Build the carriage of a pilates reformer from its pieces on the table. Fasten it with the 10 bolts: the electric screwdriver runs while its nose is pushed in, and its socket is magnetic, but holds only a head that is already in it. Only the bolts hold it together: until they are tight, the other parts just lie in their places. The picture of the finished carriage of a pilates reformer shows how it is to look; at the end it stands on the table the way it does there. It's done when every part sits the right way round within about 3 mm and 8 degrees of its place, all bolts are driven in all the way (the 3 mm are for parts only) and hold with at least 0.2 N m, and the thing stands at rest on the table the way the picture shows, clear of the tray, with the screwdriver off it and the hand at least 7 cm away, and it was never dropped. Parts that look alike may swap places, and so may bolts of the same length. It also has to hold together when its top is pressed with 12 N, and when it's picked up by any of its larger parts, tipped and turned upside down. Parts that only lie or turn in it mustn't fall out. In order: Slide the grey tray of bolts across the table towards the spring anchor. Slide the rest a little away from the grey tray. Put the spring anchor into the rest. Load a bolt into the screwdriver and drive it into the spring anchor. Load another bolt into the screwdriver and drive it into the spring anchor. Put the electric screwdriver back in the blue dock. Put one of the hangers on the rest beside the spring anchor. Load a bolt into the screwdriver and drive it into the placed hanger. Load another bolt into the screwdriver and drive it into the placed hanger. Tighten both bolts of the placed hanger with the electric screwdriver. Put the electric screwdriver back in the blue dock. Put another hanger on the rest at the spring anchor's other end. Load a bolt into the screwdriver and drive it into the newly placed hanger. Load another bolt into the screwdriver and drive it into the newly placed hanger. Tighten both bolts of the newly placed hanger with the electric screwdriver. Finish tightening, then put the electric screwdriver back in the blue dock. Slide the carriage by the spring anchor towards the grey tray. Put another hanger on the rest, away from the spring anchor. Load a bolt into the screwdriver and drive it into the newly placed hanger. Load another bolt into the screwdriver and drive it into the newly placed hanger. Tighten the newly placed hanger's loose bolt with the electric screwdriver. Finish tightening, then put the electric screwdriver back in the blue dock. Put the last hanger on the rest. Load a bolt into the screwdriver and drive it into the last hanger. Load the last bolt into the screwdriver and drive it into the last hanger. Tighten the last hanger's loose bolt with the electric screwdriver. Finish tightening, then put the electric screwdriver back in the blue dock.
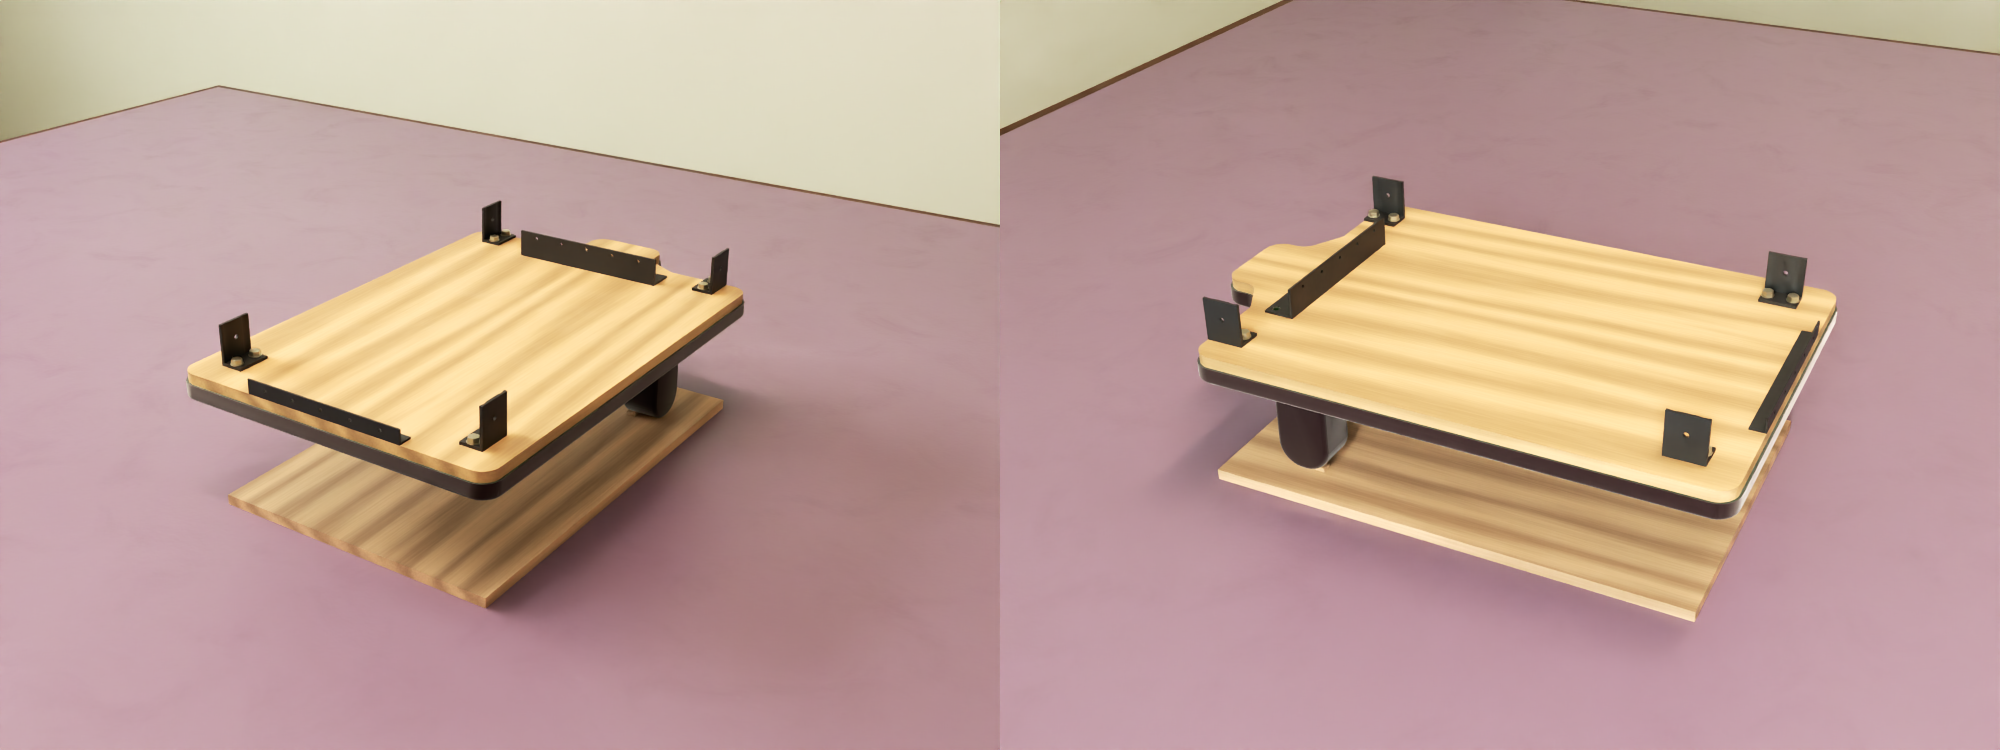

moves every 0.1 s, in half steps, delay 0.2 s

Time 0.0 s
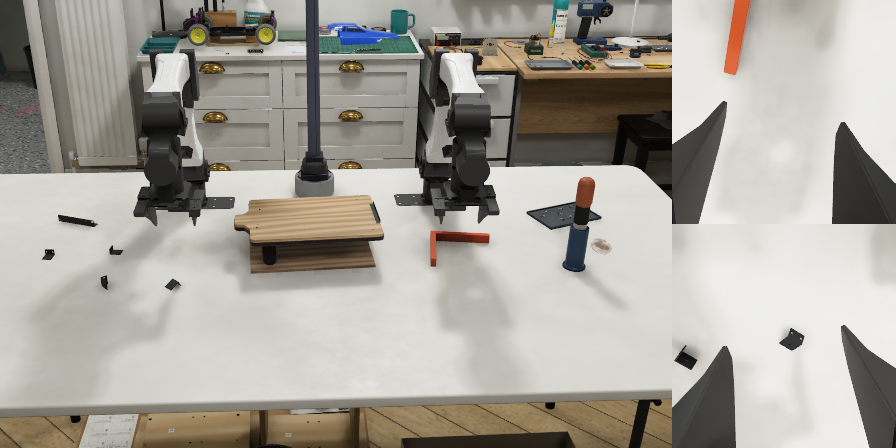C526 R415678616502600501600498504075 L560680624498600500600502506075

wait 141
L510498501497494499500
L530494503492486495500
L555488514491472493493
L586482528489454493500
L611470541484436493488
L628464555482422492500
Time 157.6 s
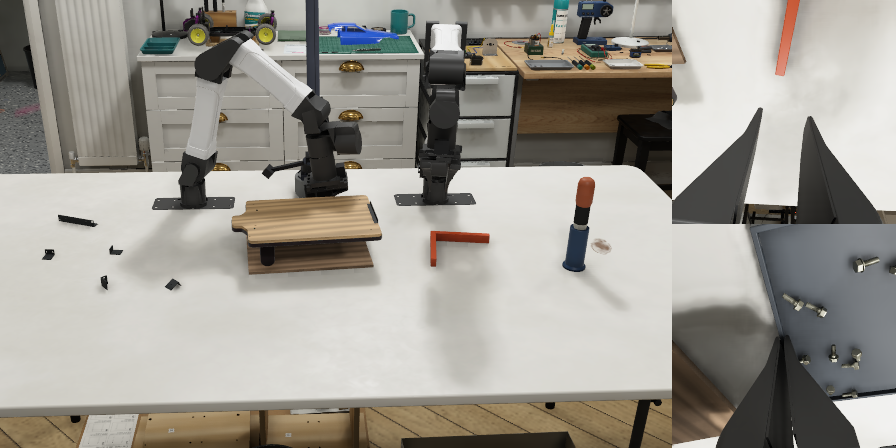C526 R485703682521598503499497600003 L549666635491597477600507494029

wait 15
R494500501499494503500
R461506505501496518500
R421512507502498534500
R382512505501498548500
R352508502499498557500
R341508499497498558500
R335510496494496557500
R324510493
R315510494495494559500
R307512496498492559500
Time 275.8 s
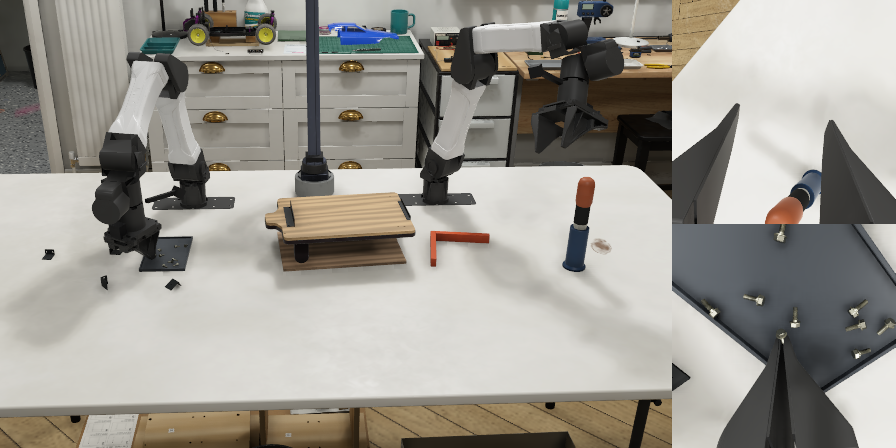C526 R397704628505600501587496450002 L604629610483570431435545561059

L632544559485464546503
L623568558484472544500
L606594553484482544504
L587618544482488543500
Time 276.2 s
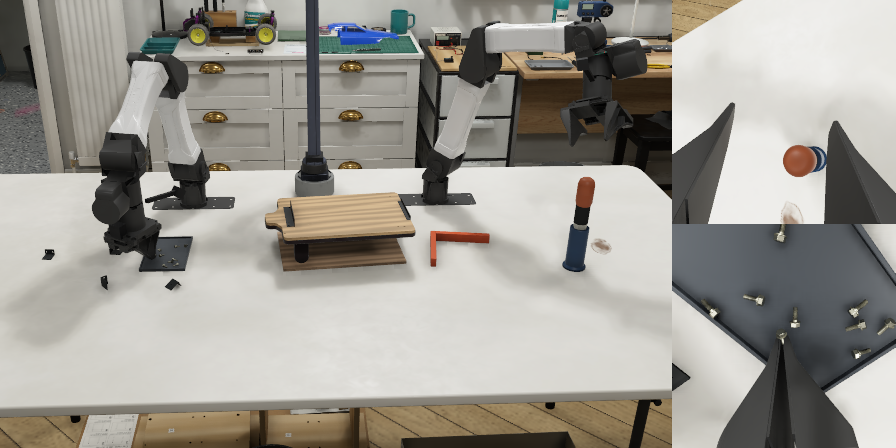C526 R397704628505600501587496450002 L625630620490565424416536542065

L563636532481496542503
L536650525477502539500
L515650517476508535500
L497638514475510529500
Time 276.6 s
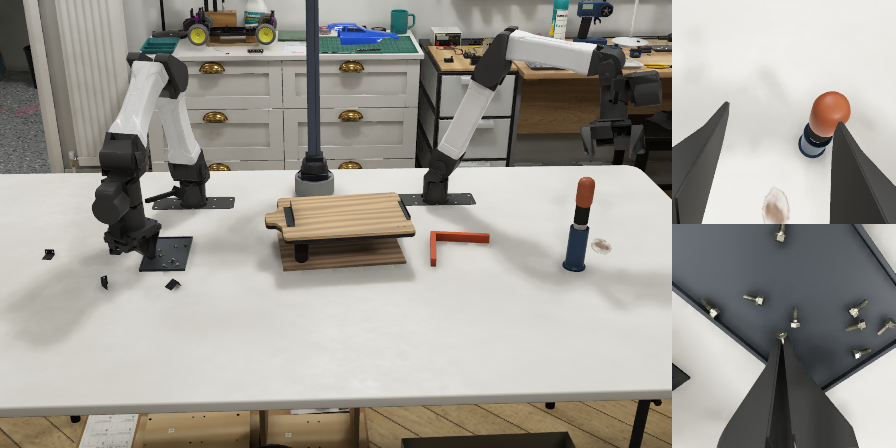C526 R397704628505600501587496450002 L640648630484558420406515530072

L490614511476510521503
L487586510476508514500
L493558509
L499534505
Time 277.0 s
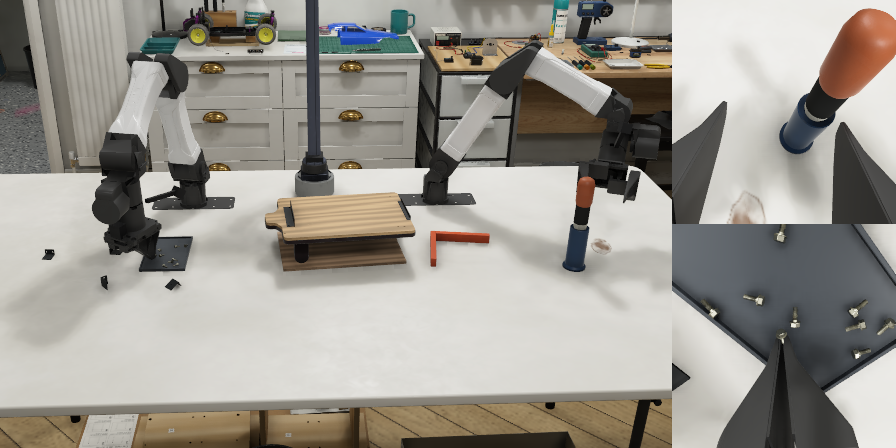C526 R397704628505600501587496450002 L639667632472550418405500532075

L502518503487502498500
hold
hold
hold
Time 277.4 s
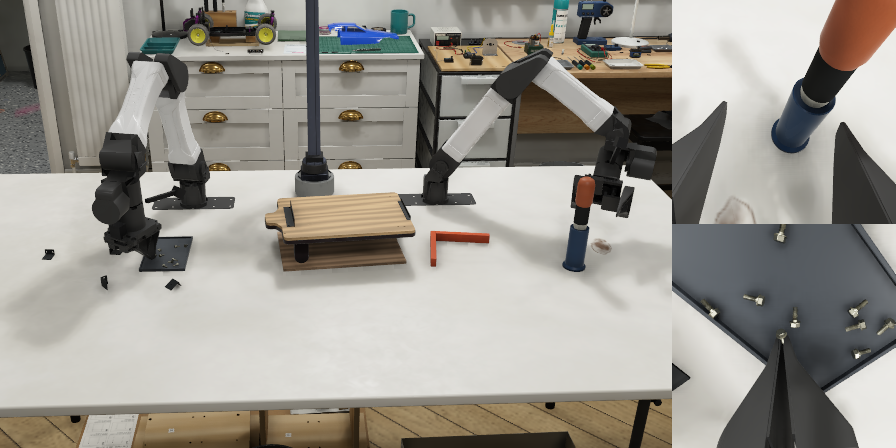C526 R397704628505600501587496450002 L638672633469544416406500534075

hold
hold
hold
hold
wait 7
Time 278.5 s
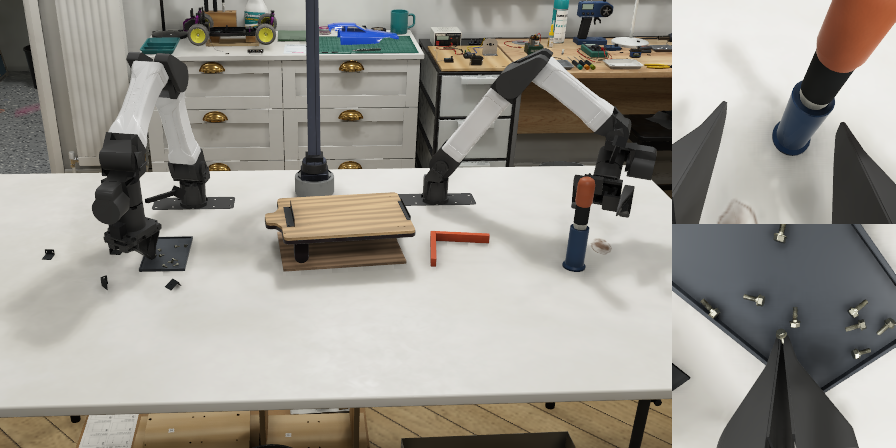C526 R397704628505600501587496450002 L638672633469544415406501535075

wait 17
L499512498495502503500
L491506489497504502500
L483502480498508504500
L473502470498512504500
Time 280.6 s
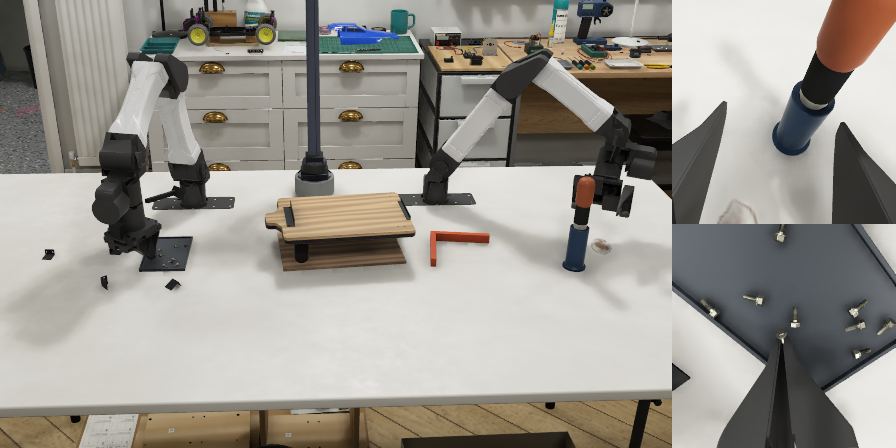C526 R397704628505600501587496450002 L638672633469543415406501535075

L465502460496516505496
L456502454495518503500
L456500454495520503491
L458498457495518503500
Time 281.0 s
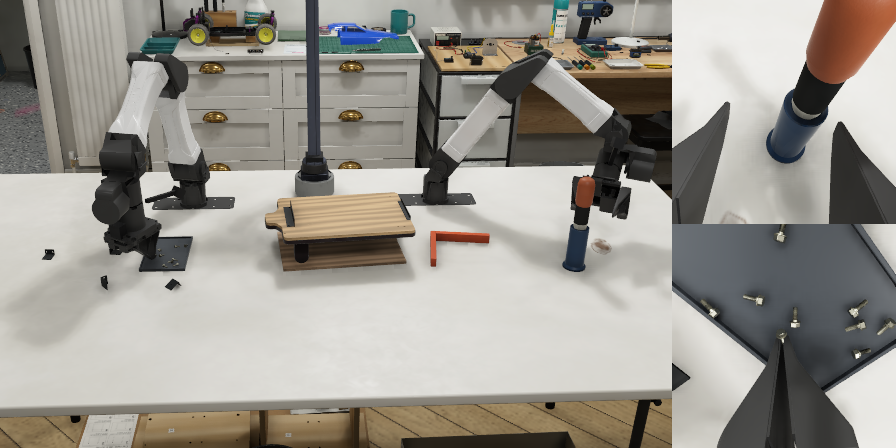C526 R397704628505600501587496450002 L633672629464543417408500540071

L461498462495516503491
L466500467496514505500
L472498472497512502497
L479492480497508499500
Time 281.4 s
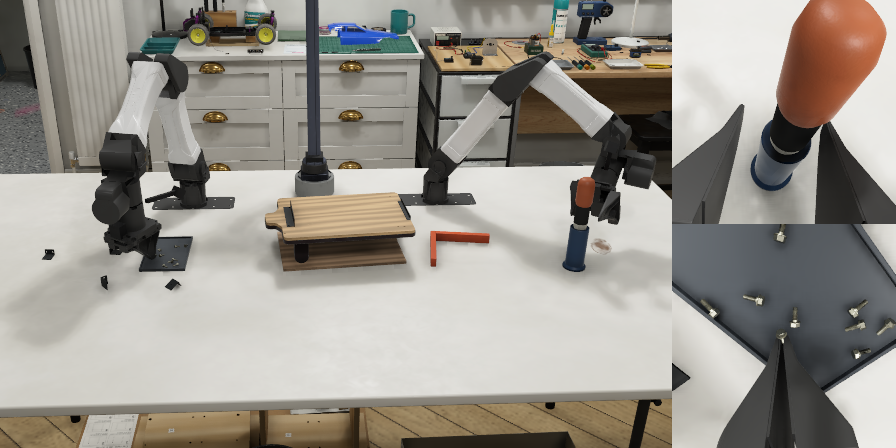C526 R397704628505600501587496450002 L627672623458543420412501547053

L487488487498506497500
L493488492
hold
L498488497498502497460
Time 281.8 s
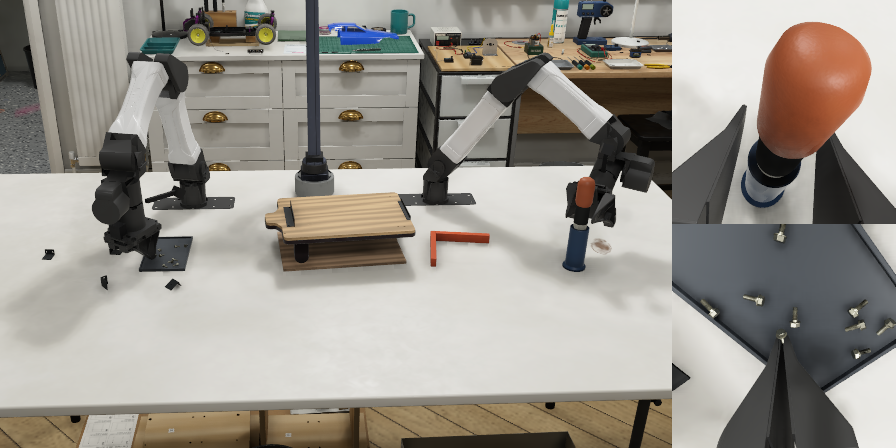C526 R397704628505600501587496450002 L625672621455543421413501550050

L498488497498502497460
L498490497498502497471
hold
hold
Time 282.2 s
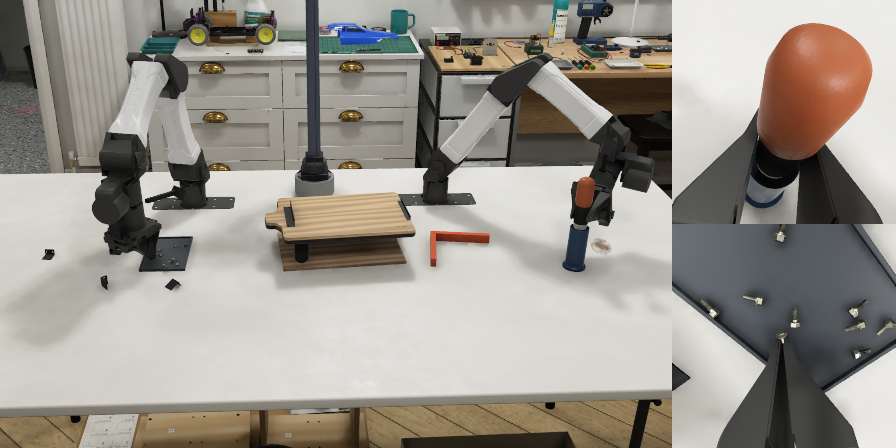C526 R397704628505600501587496450002 L625671621455543421413501550029

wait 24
R507516512 L497488495
R510496501501500497500 L496462493493502500500
R513470487490502499500 L494430490487500501500
R524452479484502496500 L494406490485498502500
R539438472479506492500 L494388490482496501500
R569428468475508482500 L494366490482494501500
R601426466476512472500 L492346491481494500500
R630430469483516459500 L493340492484492496500
R655432475491518450500 L491344496488492495500
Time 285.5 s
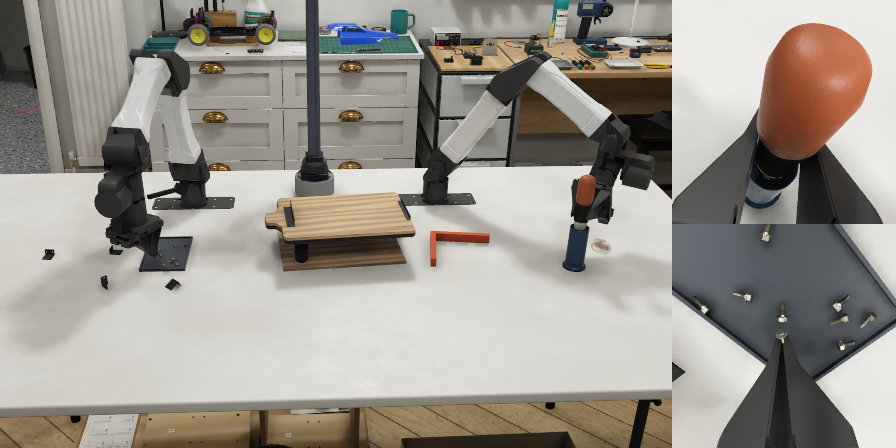C526 R402699626507600494586491450002 L624667621456542421413499549029

R666428483498520441500 L481352495489492497500
R671420490503520438500 L472358491490496499500
R669410499508520435500 L447364481488504500500
R666402506512520435500 L419368469482514501500
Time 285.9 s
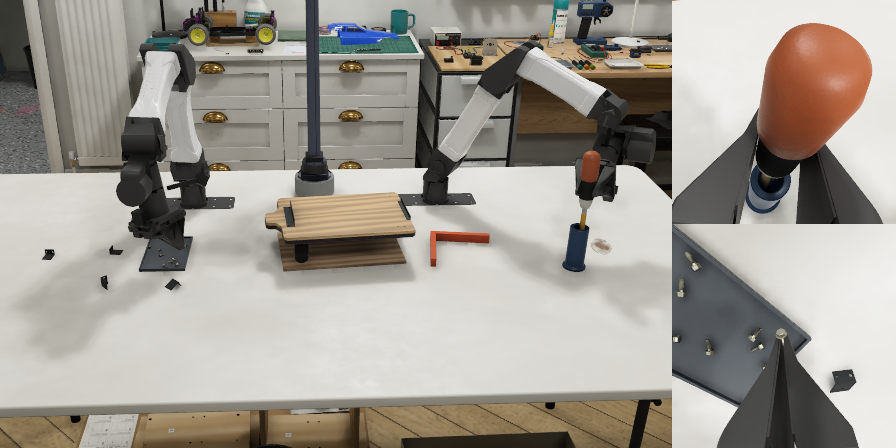C526 R421694624526596491580474446002 L625653621460542419411502545029

R663394515520520435500 L384384462481524500500
R659386524524518435500 L354402461480534498500
R653380535531514435500 L340410465478540499500
R649374547537512436500 L333414473478542499500
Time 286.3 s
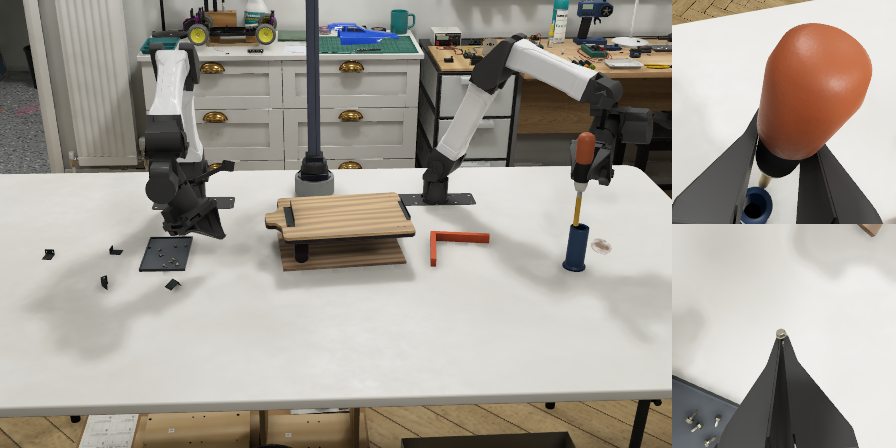C526 R443686626549587495568458439002 L615644616455541421414503551029

R642368555544510437500 L333418485478542499500
R638364565550506440500 L332418495477542500500
R628358571556502441500 L331418505477542500500
R616354573561498445500 L332418514475542501500
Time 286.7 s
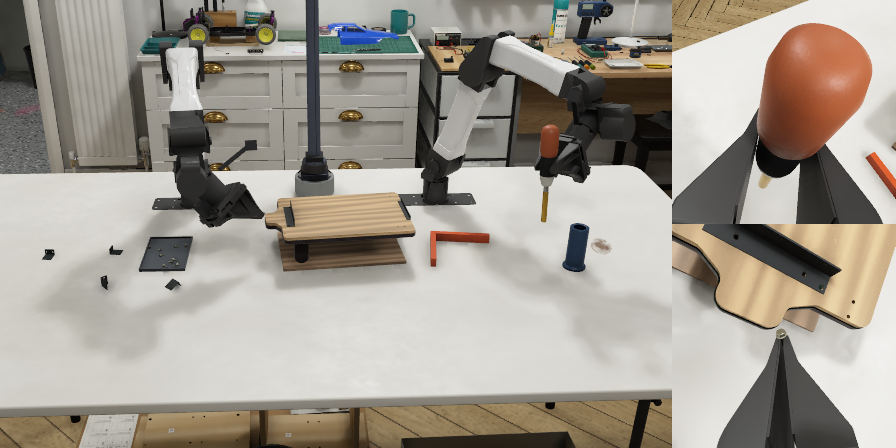C526 R460676631568574505556454431002 L596639610442541429424507565029

R595358569561496450500 L332420523475544501500
R576364562556496457500 L334422533476544503500
R554382552547496465500 L335424544474544504500
R538400540538496473500 L335426556475544505500
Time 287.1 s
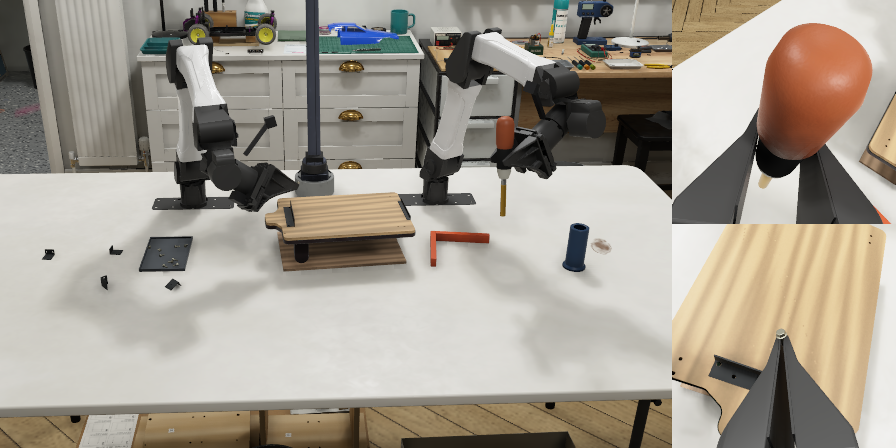C526 R479661643583551525547463420002 L570633608429540442442512580029

R525420530527496479500 L337428566475544505500
R515436521519498484500 L341426573474546506500
L349424578475546508500
R507456512 L354426584473546509500
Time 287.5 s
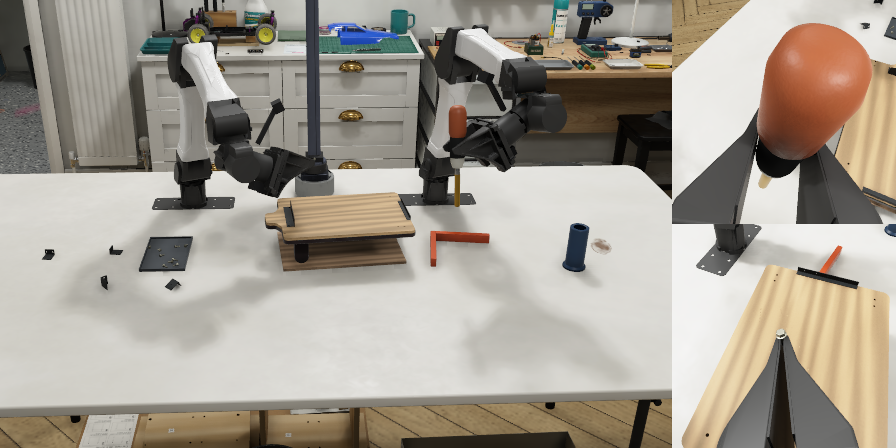C526 R485652648587537534545473415002 L546629613418538457460517590029

L363428595476546510500
L369428605477548512500
L377428615475548513500
R502468508498498492500 L384428622476548514500
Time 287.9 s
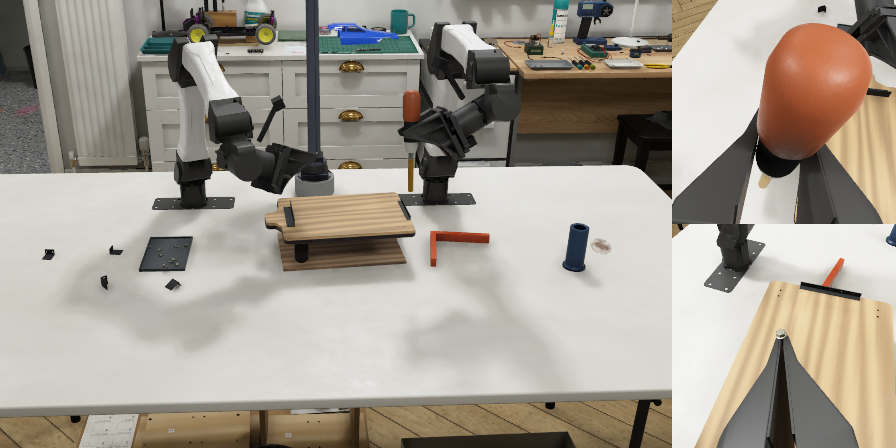C526 R485650648587534536544476414002 L524624623411537474481522596029

L391430634479548515500
L400432645480550517500
R502468508 L410436651481550516500
L420440655482550517500
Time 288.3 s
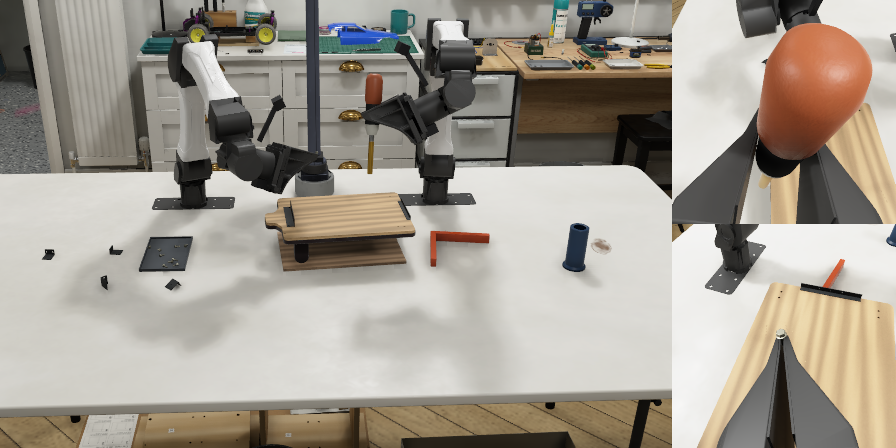C526 R485650648587534536544477413002 L508619635407535489500529596029

L435446645485548518500
L452452635489544516500
L469458609491534517500
L482462587493526516500
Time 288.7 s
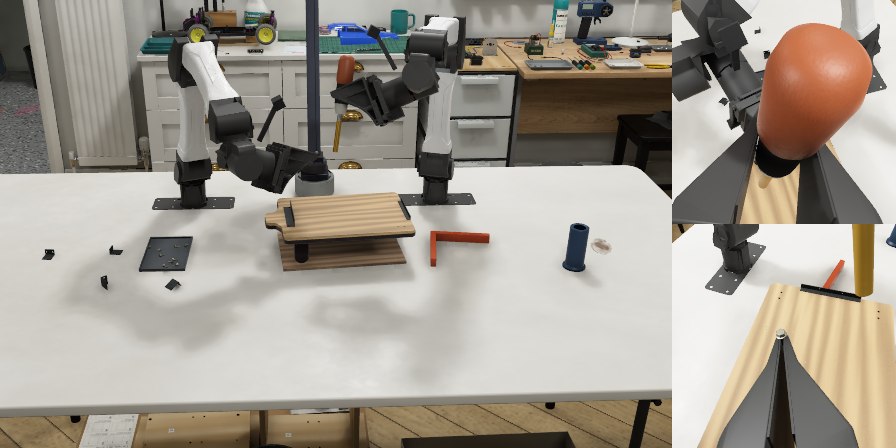C526 R485650648587533536544477413002 L494614654406533508521536591029

L493466567495520515500
L498466552
hold
hold
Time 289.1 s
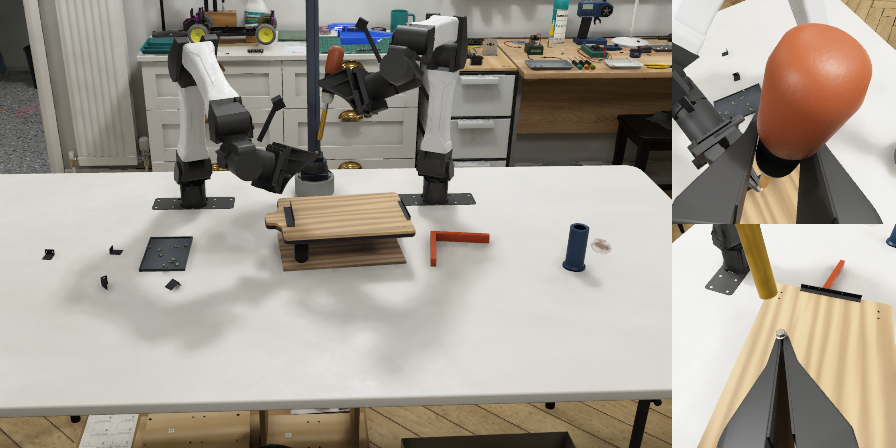C526 R485650648587533536544477413002 L489613665407533520532538587029

hold
hold
hold
hold
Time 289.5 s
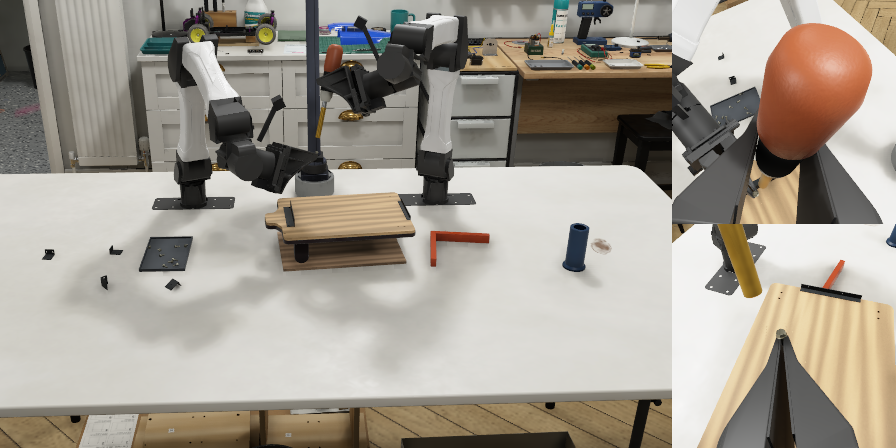C526 R485649648587533536544477414002 L488612666408532521533538586029

hold
hold
hold
hold
hold
hold
hold
hold
hold
hold
hold
hold
hold
hold
hold
hold
hold
R502470508
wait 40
R502472508 L506470526
R500482504498500497500 L502476515494506510500
R500494500499500498500 L500484504492504510500
R500496500 L497488499491502508500
R500496500 L497490495487502505500
R500496500 L496492493485500506500
L496494493484500505500
L496492493484500505500
L496492493
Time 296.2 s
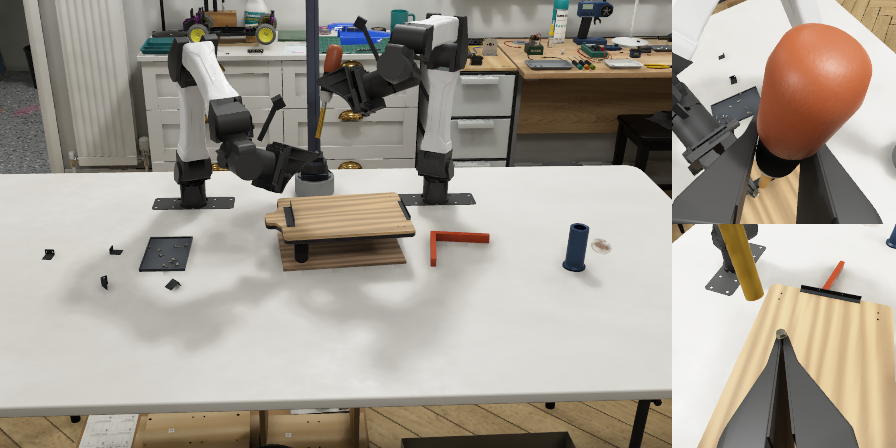C526 R485649648587533536544476414002 L488613666408533520533540586029

L496494493
L495498491491502505500
L493500488494504506500
L492504486496504505500
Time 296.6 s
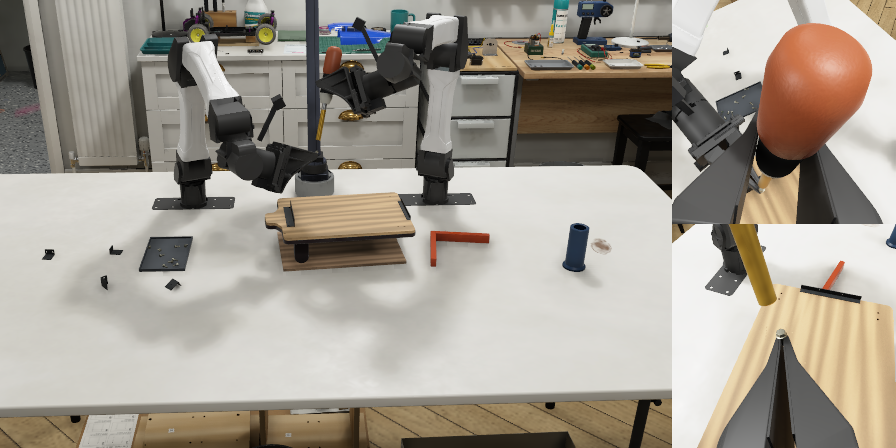C526 R485649648587533536544476414002 L488614665408535518532541585029

L491506485498504504500
L492502486498504504500
L494498490
L494494494496502505500
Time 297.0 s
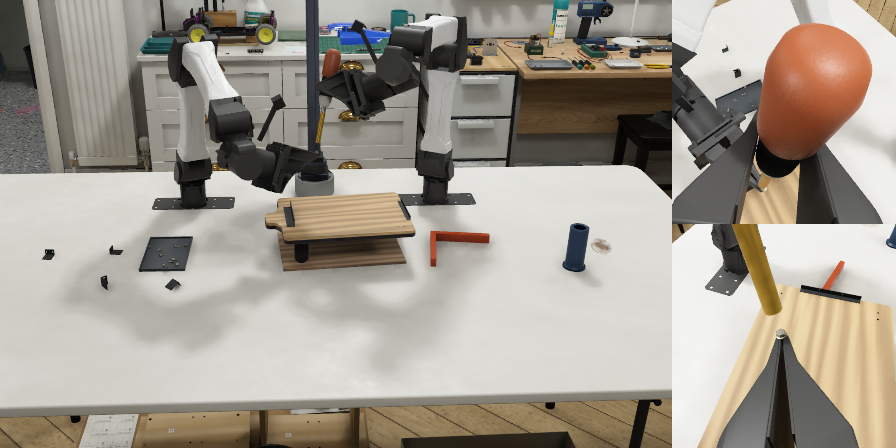C526 R485649648587533536544476414002 L487616663408535519533540586029

L495490496
hold
hold
L496488498
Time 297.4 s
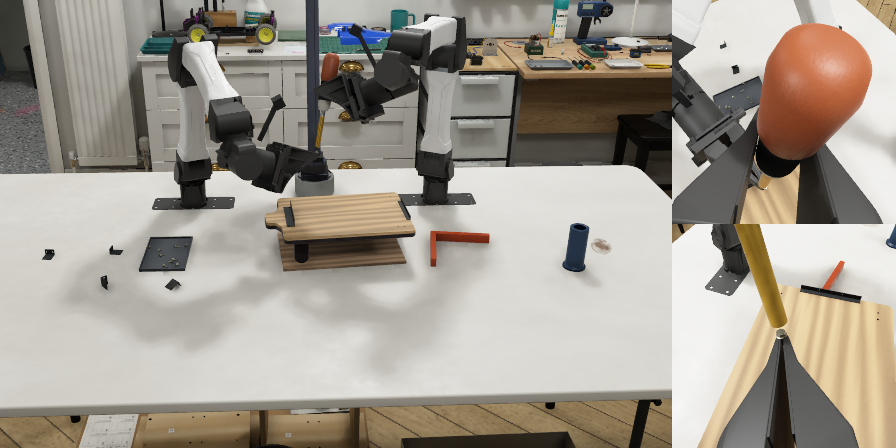C526 R485649648587533536544476414002 L487617662409536519533539586029

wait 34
L498484501495504508500
L500476504498504508500
L501472509501504509500
L501472509503502510500
hold
L500472507505502509500
L500472507505502509500
hold
hold
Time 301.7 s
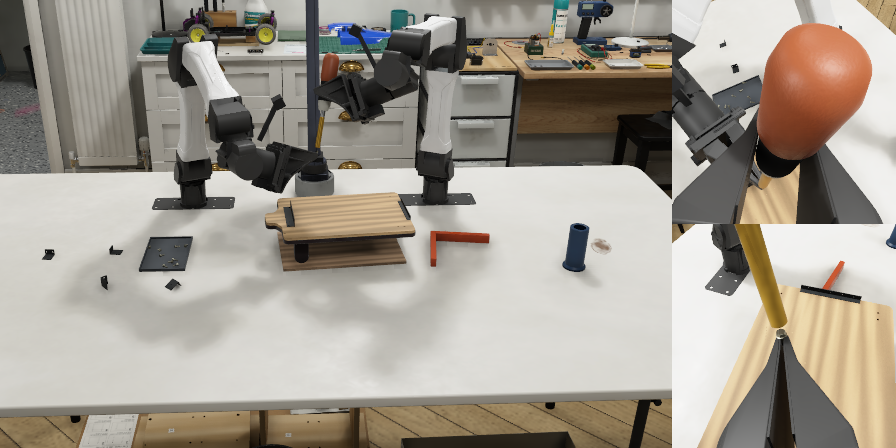C526 R485649648587533536544476414002 L487617662409536519533538587029

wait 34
L500476507
R500496500 L497486499504504507500
R498490501500500496500 L495498491505502504500
R500472507501498490500 L492516482506500499500
R501452513502494480500 L490536471507496491500
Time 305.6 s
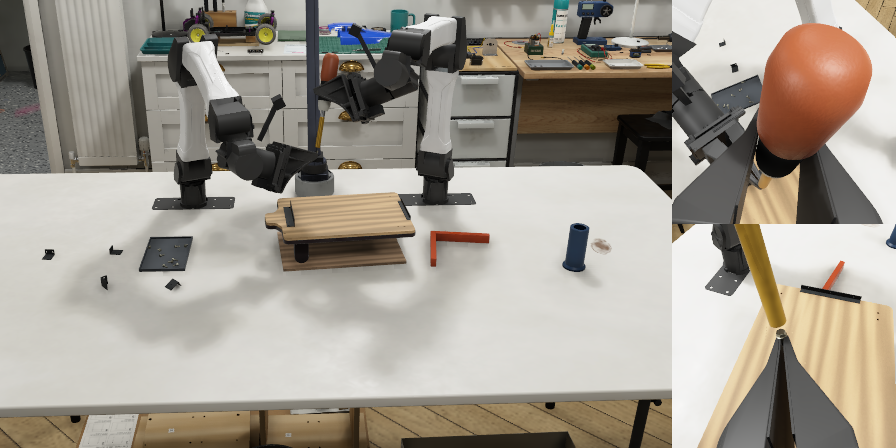C526 R485649648587533536544476414002 L487617662409536519532536587029

R502428520503492470500 L490554464505492485500
R501406525505488462500 L492570458503490477500
R498386532507486454500 L491590450503486470500
R496372537509484448500 L492604444505484465500
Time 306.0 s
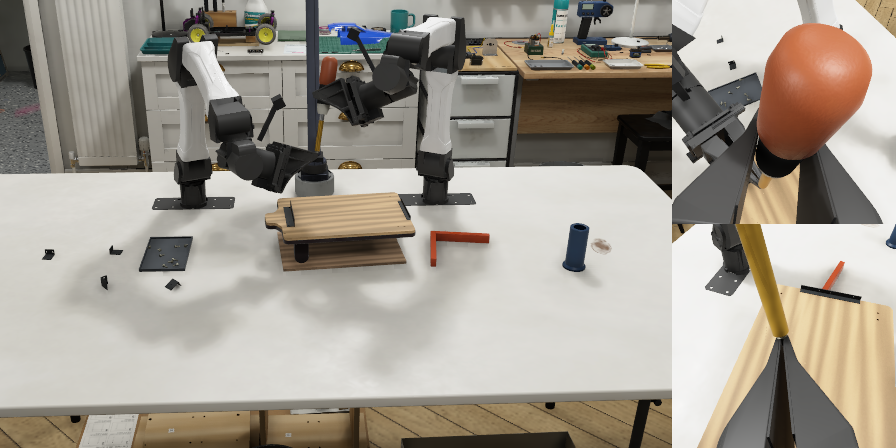C526 R485649648587533536544476414002 L487619661409537519532534588029

R496362540510482443500 L494610443504484463500
R495358543510482443500 L496612442503484461500
R495358543
hold
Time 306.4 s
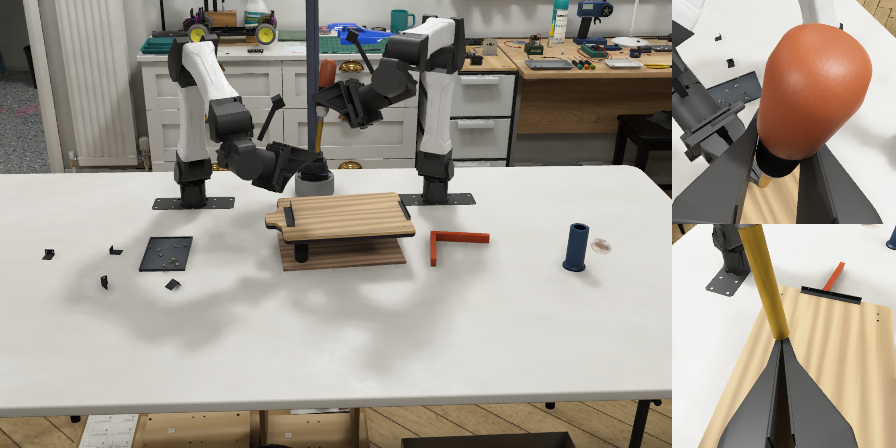C526 R485648649588532536544476414002 L486620660410538519532533589029

L495608445
hold
hold
R494368541510482446500 L496592454499486468500
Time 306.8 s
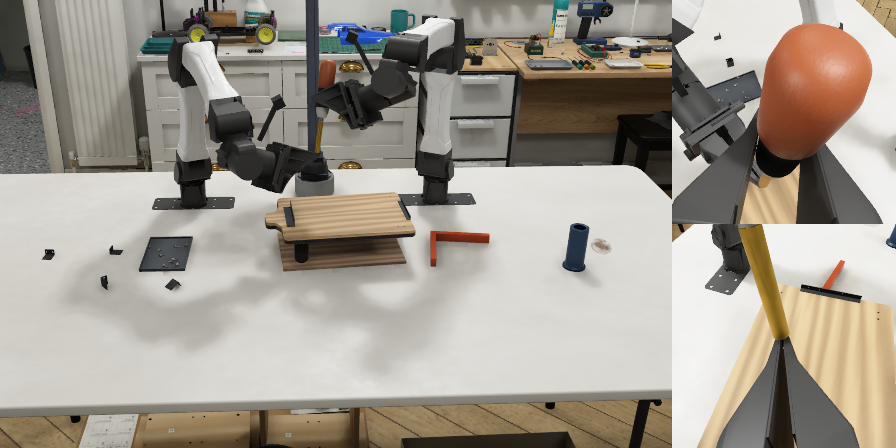C526 R485649648588533536544476414002 L486621659410538519533532589029

R495398531508486458500 L497556472497490479500
R498430520504492472500 L498520489495494491500
R500464507503496486500 L500488504495500503500
R503484501501500495500 L501470513494504510500
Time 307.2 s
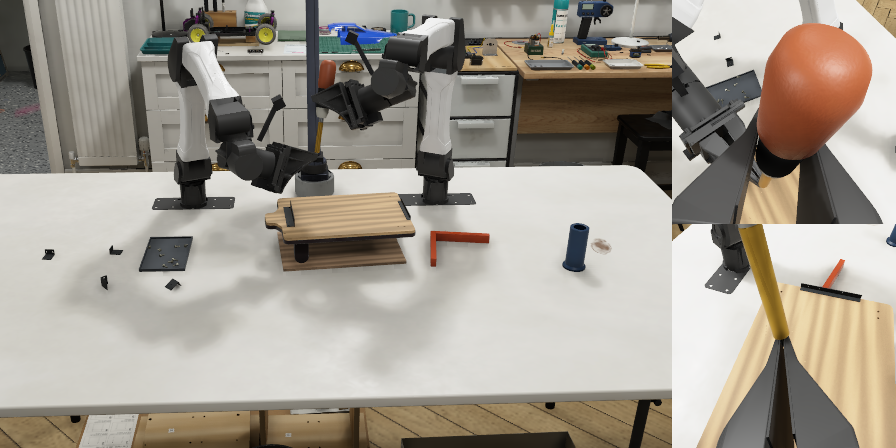C526 R485649649587533536545476414002 L486621659410538520533532589029

R503486501501500495500 L500472512
hold
R503484501 L500476507495502508500
hold
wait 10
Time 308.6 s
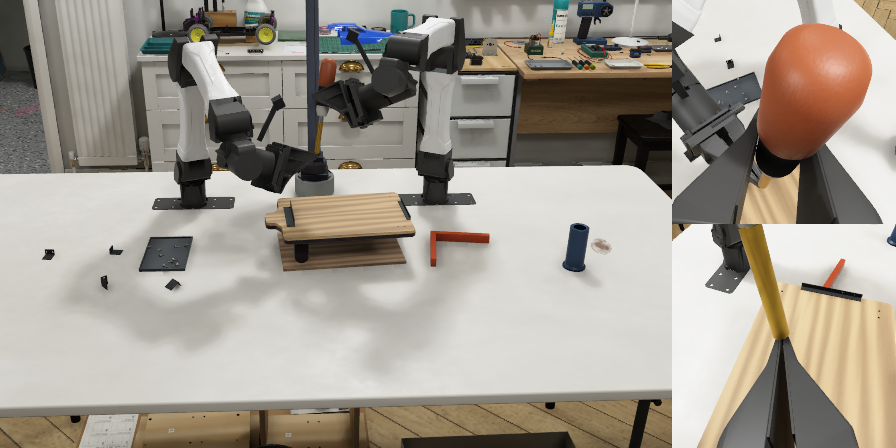C526 R485650649587534536545476414002 L486619660409537520533533589029

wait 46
R503482501501500495514
R503482501501500495512
hold
R500490496500500496500
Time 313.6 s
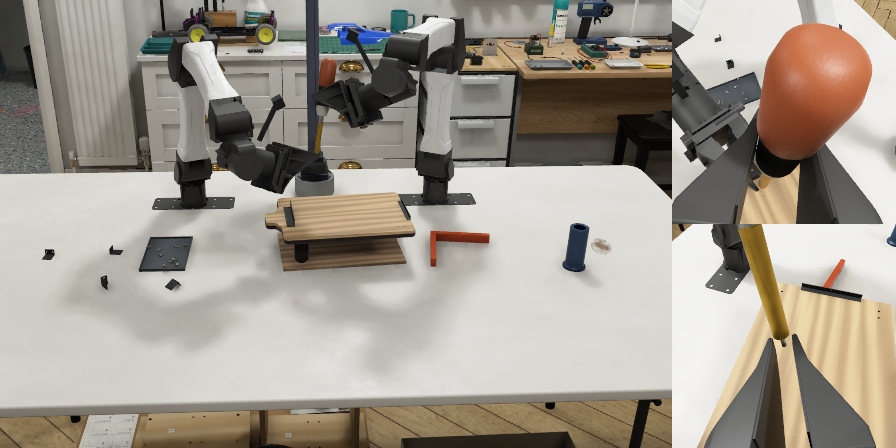C526 R485650649587534536545477414014 L486619660409537520533533589029

R494498490500502500500
R485502483498502501500
R476502479498502504500
R463492480487502501500 L501476509496502509500
R452476486473500497500 L499474510497504511500
R446482499456498496500 L500472512
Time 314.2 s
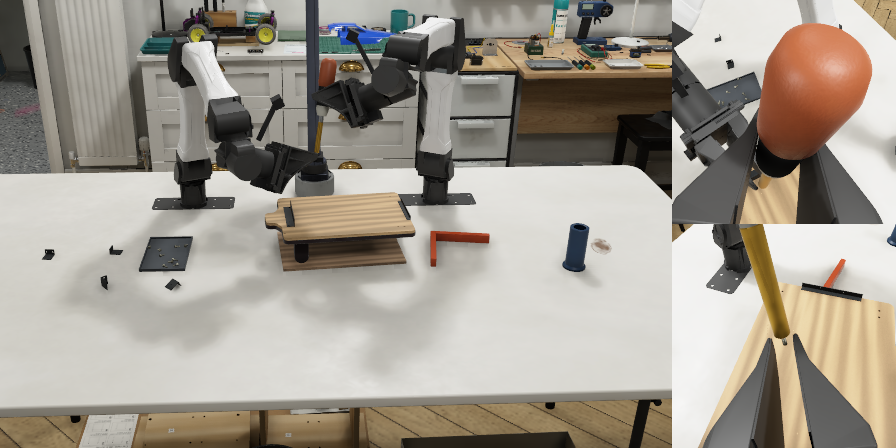C526 R484650648587534535544477413014 L486619660409537520533533588029

R444496508441494495504
R444512515424490494500 L492474507502506511500
R444522519414488495500 L481476500506508510500
R445544517408486499500 L462492487512512509500
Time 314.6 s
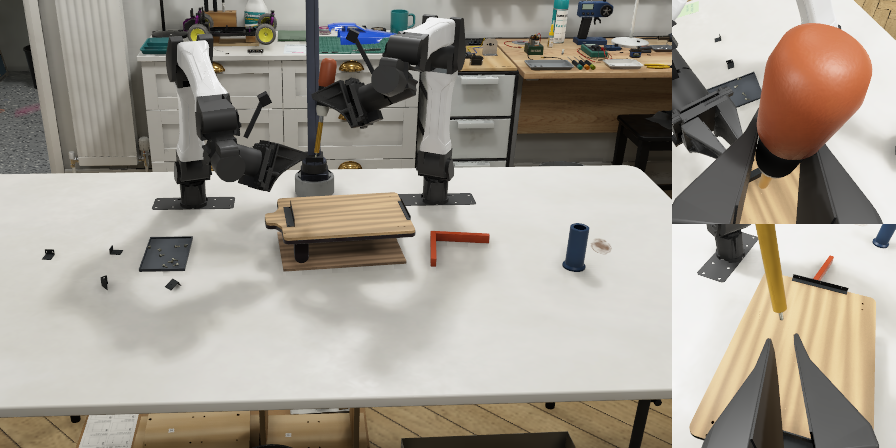C526 R478648645588536530542466416018 L486619661409537520533533588029

R446562507402486500500 L440514473521518504500
R442580493400484504500 L421538461526520501500
R438596481397482507503 L410558458530522499500
R438612474402482512500 L414564465530520499500
